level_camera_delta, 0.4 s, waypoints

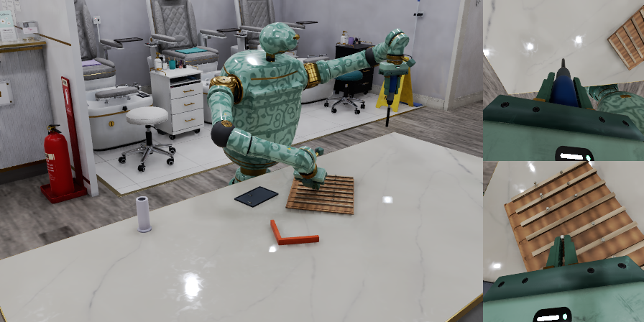R 280 778 1661, 33 75 57, 88 -2 -47, 6. L 619 483 1950, 0 100 0, -95 0 -30, 34. Base. Camera 816, 0 38 93, 100 0 0

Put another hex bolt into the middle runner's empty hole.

R499504501500500500494 L500499500500500500466 B500500500
